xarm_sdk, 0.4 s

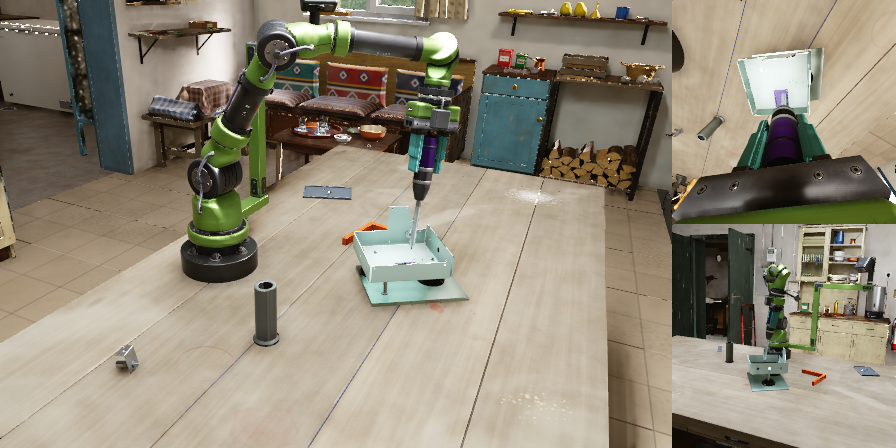R 415 128 1029, 0 -18 -98, 77 63 -11, 37. Camera 668 -895 1361, -36 84 -41, 91 41 4
arm.set_servo_cartesian([415.1, 128.4, 1028.9, -173.5, 7.8, 130.1])
arm.set_gripper_position(338)

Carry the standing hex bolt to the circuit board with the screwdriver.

arm.set_servo_cartesian([419.2, 137.0, 1019.3, -176.8, 11.2, 107.4])
arm.set_gripper_position(8)
